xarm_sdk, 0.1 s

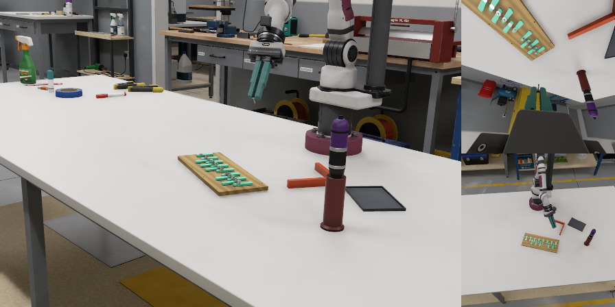R 419 82 981, 57 29 -76, -45 89 0, 6. Camera 1346 1030 1213, -64 -71 -27, -75 66 2
arm.set_servo_cartesian([418.9, 82.0, 981.4, -179.9, 40.1, -153.0])
arm.set_gripper_position(65)

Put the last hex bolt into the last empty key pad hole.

arm.set_servo_cartesian([421.2, 76.6, 967.9, -180.0, 42.0, -153.4])
arm.set_gripper_position(38)
